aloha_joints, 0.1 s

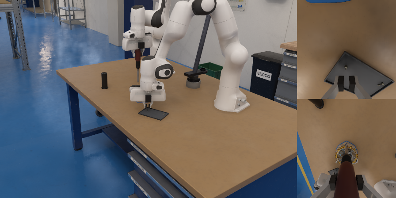R joints 16 -14 22 143 7 50 -57, 409 -88 267, 0 0 -100, -100 0 0, 35. L joints 34 25 -8 139 11 17 75, 499 165 35, 0 0 -100, -86 52 0, 9. Camera 1313 1358 713, -52 -76 -40, -83 56 2
[0.588, 0.431, -0.138, 2.429, 0.190, 0.289, 1.308, 0.12, 0.271, -0.248, 0.387, 2.504, 0.124, 0.872, -1.002, 0.44]

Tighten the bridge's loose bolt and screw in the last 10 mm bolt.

[0.568, 0.459, -0.116, 2.426, 0.201, 0.255, 1.280, 0.12, 0.272, -0.249, 0.386, 2.503, 0.126, 0.875, -1.003, 0.32]
